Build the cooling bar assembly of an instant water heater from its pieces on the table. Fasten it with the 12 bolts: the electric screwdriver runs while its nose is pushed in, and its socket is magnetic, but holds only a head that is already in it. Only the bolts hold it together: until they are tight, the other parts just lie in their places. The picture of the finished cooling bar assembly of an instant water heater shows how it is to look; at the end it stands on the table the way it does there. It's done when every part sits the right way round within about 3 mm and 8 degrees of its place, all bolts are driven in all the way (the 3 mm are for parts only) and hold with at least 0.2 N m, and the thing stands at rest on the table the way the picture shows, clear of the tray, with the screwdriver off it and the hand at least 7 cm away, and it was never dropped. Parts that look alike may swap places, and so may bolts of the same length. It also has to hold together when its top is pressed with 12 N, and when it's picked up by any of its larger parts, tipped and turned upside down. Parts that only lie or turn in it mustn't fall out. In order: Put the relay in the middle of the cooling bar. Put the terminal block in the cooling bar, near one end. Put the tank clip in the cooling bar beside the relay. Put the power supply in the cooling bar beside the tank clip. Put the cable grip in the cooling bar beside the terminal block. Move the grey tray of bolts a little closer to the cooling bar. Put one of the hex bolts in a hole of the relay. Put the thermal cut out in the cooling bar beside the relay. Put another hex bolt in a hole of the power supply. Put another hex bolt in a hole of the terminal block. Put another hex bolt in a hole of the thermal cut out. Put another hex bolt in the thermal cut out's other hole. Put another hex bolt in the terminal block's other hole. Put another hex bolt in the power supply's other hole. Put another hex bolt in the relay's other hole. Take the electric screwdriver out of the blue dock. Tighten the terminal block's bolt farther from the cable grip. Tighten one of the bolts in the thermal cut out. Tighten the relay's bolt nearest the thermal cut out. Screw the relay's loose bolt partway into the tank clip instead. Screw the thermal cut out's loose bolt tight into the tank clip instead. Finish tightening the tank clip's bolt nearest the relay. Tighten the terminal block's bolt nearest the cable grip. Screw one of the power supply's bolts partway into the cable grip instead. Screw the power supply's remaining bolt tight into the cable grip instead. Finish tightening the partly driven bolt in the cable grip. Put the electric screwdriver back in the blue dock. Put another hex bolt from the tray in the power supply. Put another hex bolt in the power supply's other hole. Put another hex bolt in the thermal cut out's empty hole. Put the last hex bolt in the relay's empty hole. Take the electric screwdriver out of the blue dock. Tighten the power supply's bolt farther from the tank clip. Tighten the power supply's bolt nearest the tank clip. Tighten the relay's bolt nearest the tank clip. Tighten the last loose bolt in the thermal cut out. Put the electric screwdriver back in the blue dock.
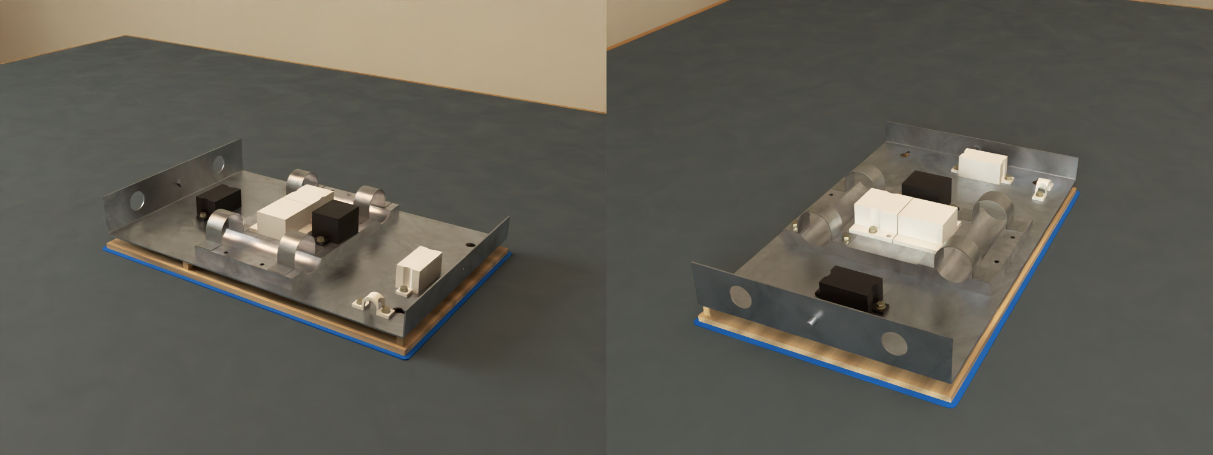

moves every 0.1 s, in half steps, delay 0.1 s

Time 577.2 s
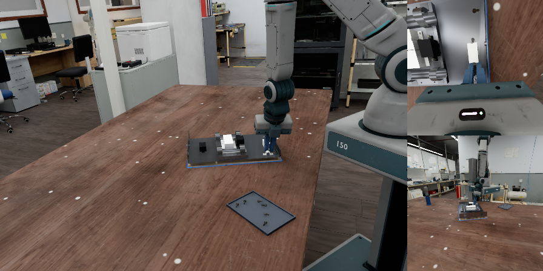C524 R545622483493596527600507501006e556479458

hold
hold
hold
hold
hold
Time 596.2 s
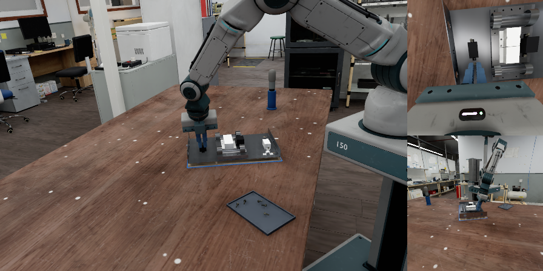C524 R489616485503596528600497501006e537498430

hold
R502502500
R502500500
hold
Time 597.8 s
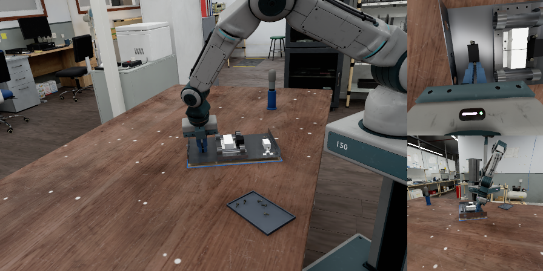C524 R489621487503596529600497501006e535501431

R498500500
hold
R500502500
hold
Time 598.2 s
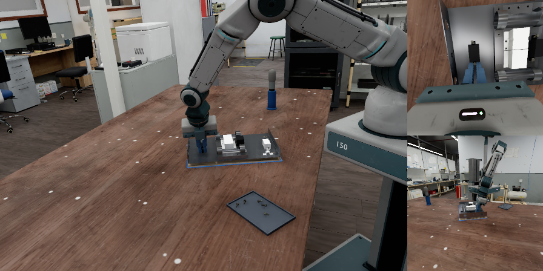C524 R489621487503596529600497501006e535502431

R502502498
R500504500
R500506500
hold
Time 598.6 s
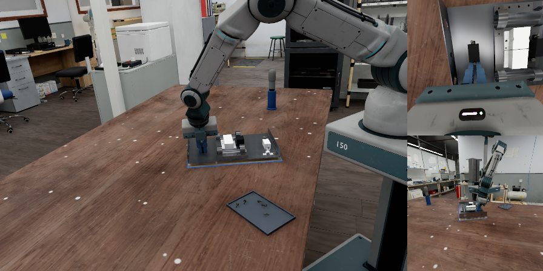C524 R489622487503596529600497501006e535502431

R502504500
hold
R504504502
R502504502
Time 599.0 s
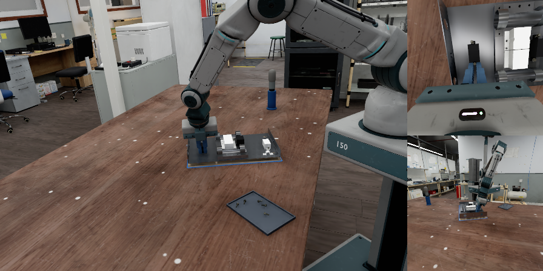C524 R489622487502596529600497501006e535502431

R500504502
R498504500
R498504498
hold
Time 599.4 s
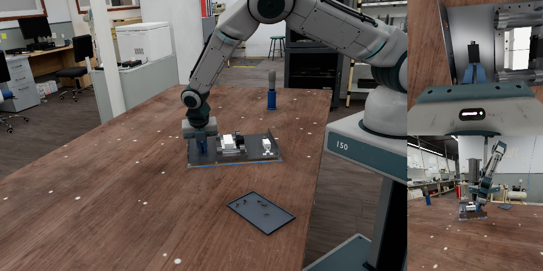C524 R489622487502596529600497501006e534502431

R500504496
hold
R504504498
hold
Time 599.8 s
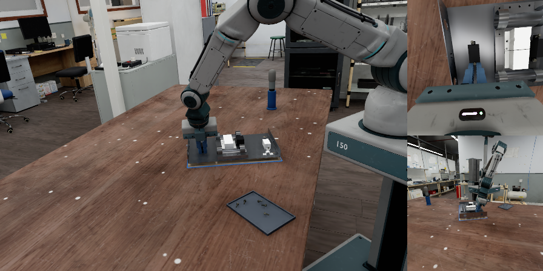C524 R489622487502596529600497501006e534502431

R504504500
hold
R502502498
R500502498
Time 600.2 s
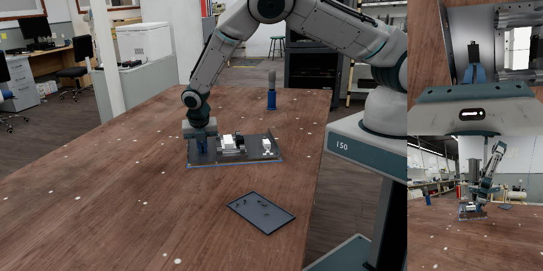C524 R489622487502596529600497501006e535502431

hold
hold
hold
hold
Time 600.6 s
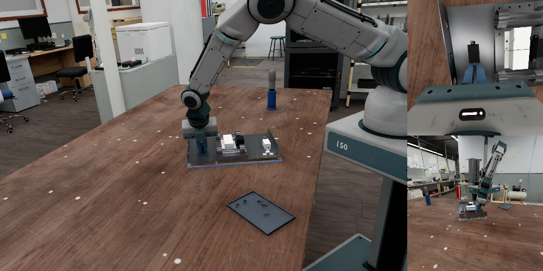C524 R489622487502596529600497501006e534502431

hold
hold
hold
hold
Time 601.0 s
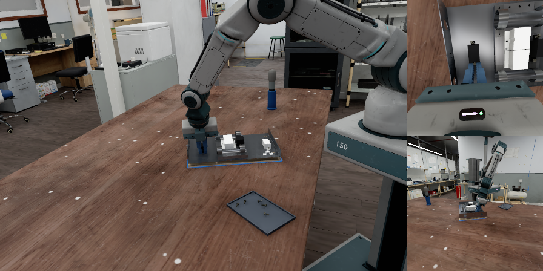C524 R489622487502596529600497501006e534502431

hold
hold
hold
hold
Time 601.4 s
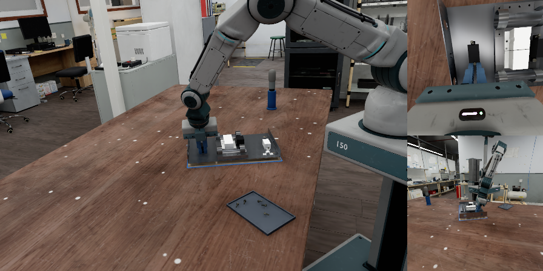C524 R489622487502596529600497501006e534502431

hold
hold
hold
hold
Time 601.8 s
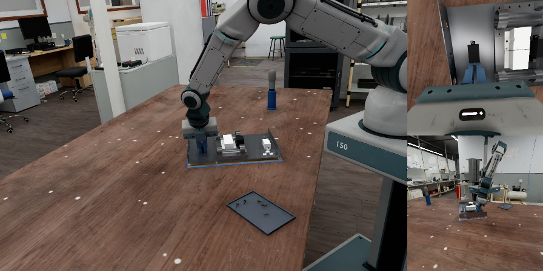C524 R489622487502596529600497501006e534502431

hold
hold
hold
hold
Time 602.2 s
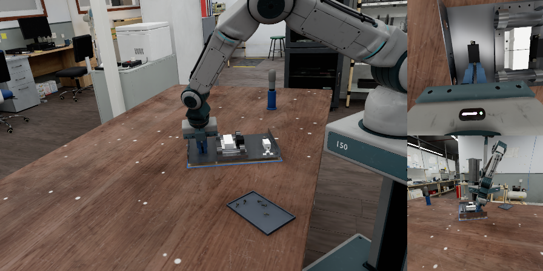C524 R489622487502596529600497501006e534502431

hold
hold
hold
hold
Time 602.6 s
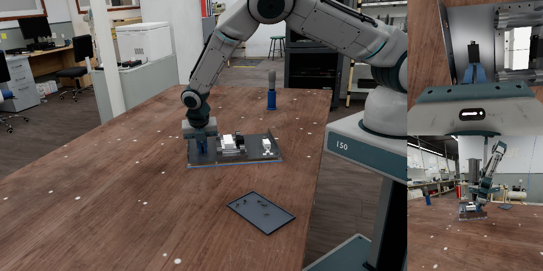C524 R489622487502596529600497501006e534502431

hold
hold
hold
hold
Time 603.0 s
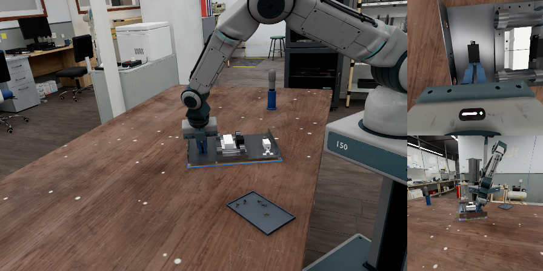C524 R489622487502596529600497501006e534502431

hold
hold
hold
hold
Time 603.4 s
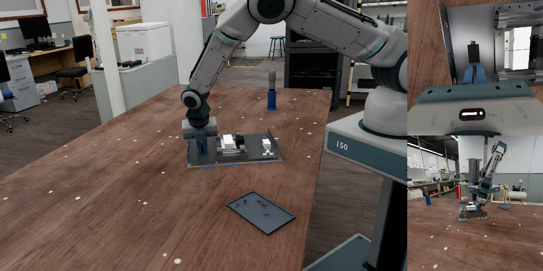C524 R489622487502596529600497501006e534502431

hold
hold
hold
hold
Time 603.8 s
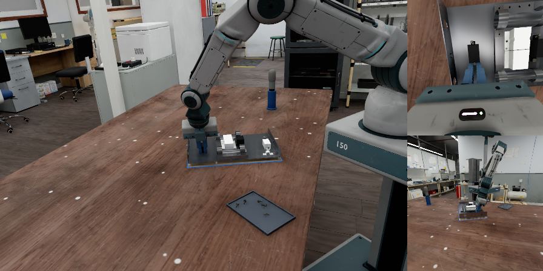C524 R489622487502596529600497501006e534502431

hold
hold
hold
hold
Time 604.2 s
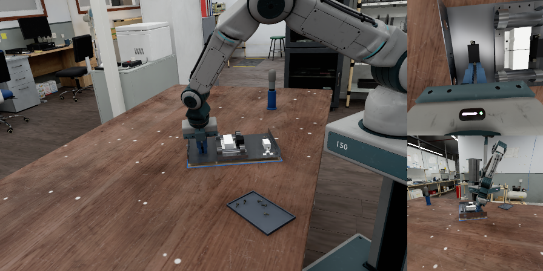C524 R489622487502596529600497501006e534502431

hold
hold
hold
hold
hold
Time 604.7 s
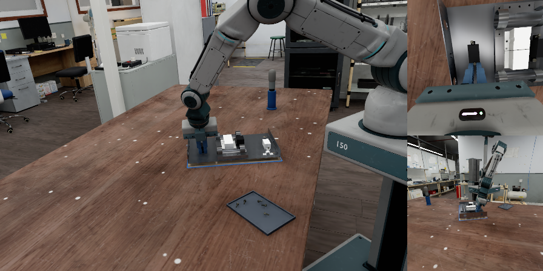C524 R489622487502596529600497501006e534502431

hold
hold
hold
hold
hold
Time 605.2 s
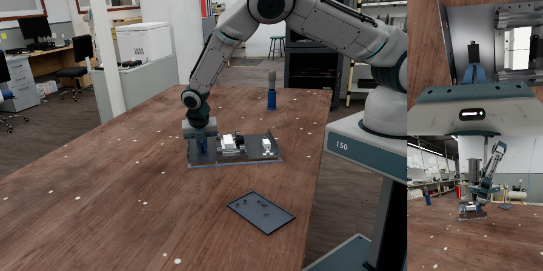C524 R489622487502596529600497501006e534502431

hold
hold
hold
hold
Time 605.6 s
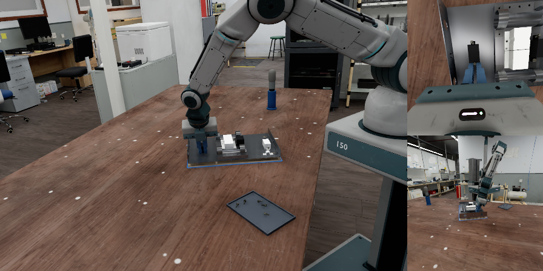C524 R489622487502596529600497501006e534502431

hold
hold
hold
hold
hold
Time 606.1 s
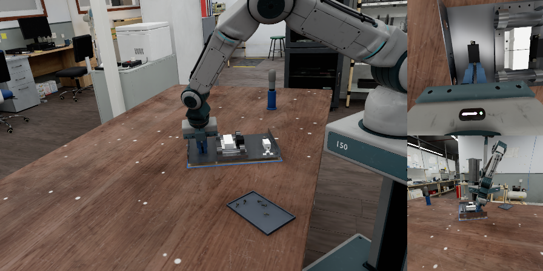C524 R489622487502596529600497501006e534502431

hold
hold
hold
hold
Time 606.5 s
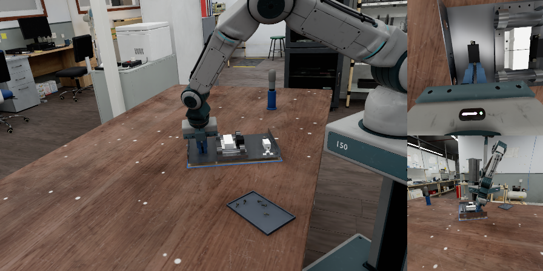C524 R489622487502596529600497501006e534502431

hold
hold
hold
hold
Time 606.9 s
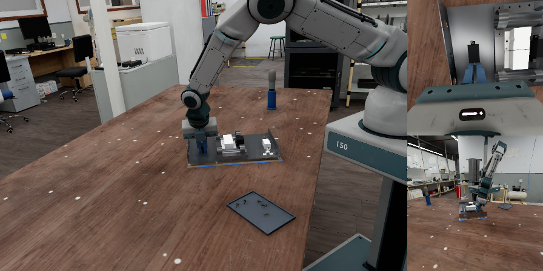C524 R489622487502596529600497501006e534502431

hold
hold
hold
hold
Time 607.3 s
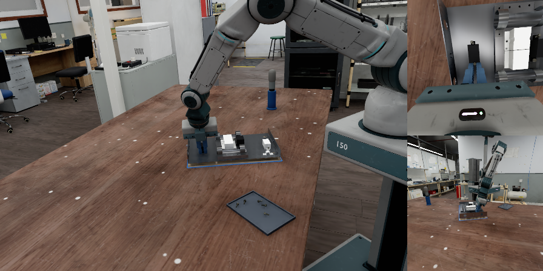C524 R489622487502596529600497501006e534502431

hold
hold
hold
hold
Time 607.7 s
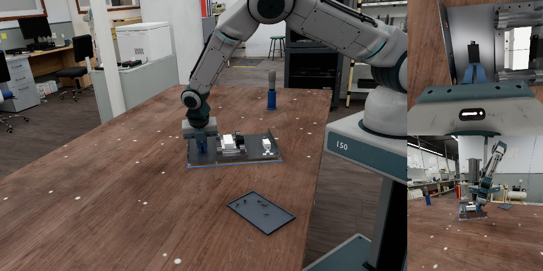C524 R489622487502596529600497501006e534502431

hold
R500502498500500500506
hold
hold
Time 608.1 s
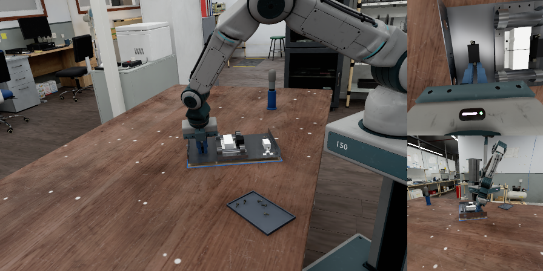C524 R489622487502596529600497501012e534503430

hold
R502494496
R501476488496502500500
R503460476490504500500
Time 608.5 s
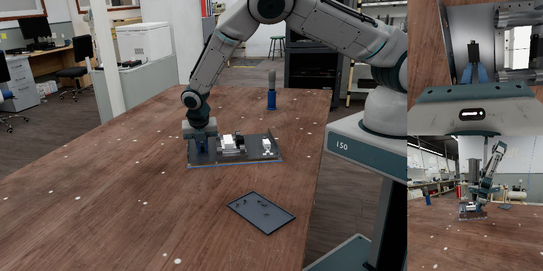C524 R489622486503596529600497501012e535502430

R510460461480508503500
R518472449472510503500
R519484445466512504500
R521494443464514504503
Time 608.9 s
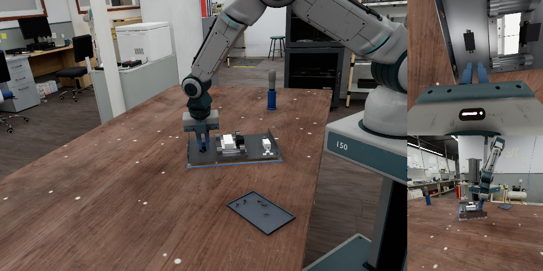C524 R491615478502599516600499496012e540493434

R521500443464514506500
R523502441464514508496
R525502443464514510500
R525502443463514512500
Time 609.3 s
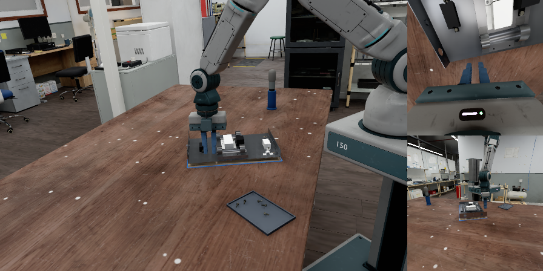C524 R496614466498600491599500486011e545487444

R523502443463512514500
R521500441465512514500
R521502441465514512500
R521502439464514510500
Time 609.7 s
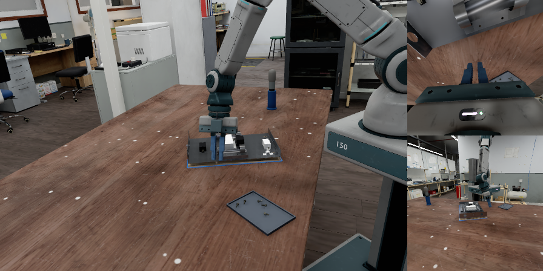C524 R501614454488593466597504476011e551484458

R523504441462512510500
R523504441462512510500e518528587
R523504441462512510500
R523502439462510510500
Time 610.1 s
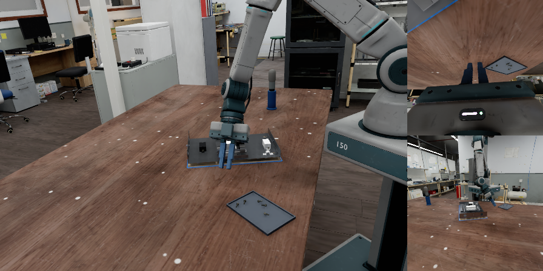C524 R506615441477580445594504466011e554487474

R525502433463510512500
R527502429465512512500
R530504424467512514500
R529512429473510513500
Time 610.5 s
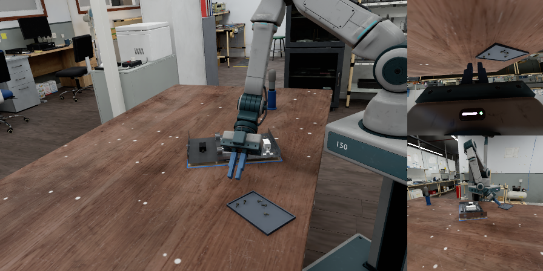C524 R511615427467562429591501458011e557498491

R520522449480508509500
R513530471488506505500
R507528486494502502500
R504520496
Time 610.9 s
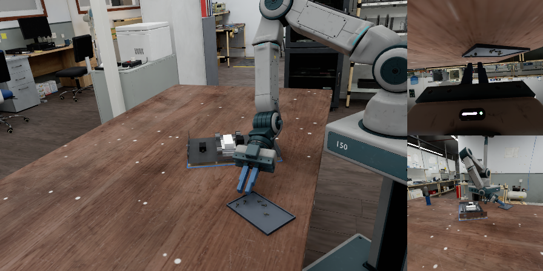C524 R515619416458548423588500452011e554513499

R500510498
hold
R500500500
hold
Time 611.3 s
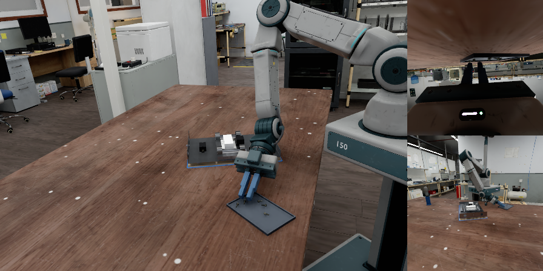C524 R516622416458547422588500453011e553516499

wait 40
R500500500500496500500
R500500500500484500500
R500502502500474500500
R500504502500474500500
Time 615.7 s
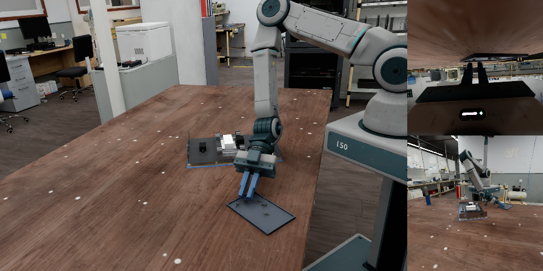C524 R516622416462547420590500457011e553516499

R500504502500480500500
R502506500
R500508500
R500508500500500500500
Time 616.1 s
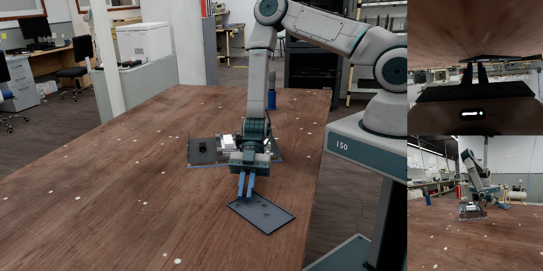C524 R516623416474547416595500470011e550515496

R500506500
hold
hold
hold
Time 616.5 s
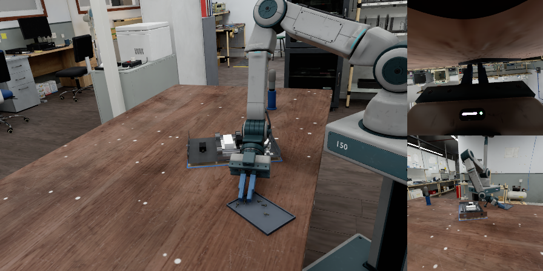C524 R516624416474546415595500470011e550516496

hold
hold
R500502502502500500497
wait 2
R498502500500500500497
hold
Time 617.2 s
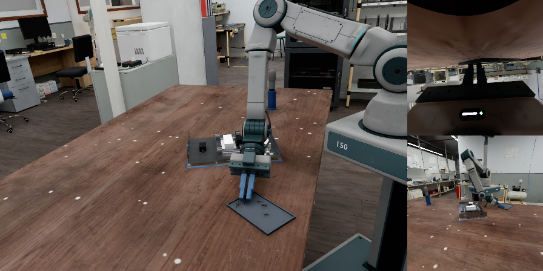C524 R516624416474547416596500470007e550516496

hold
R500500500
R500488500
R500476500
R500474500e512478499
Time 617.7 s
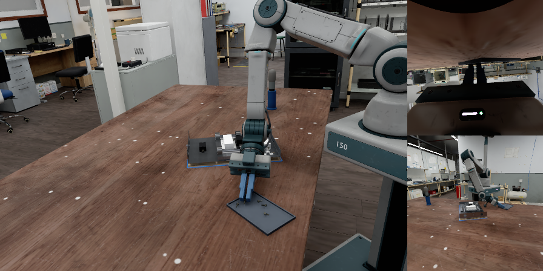C524 R516623416474547416596500470006e550515495

R500482498
R500490500
hold
hold
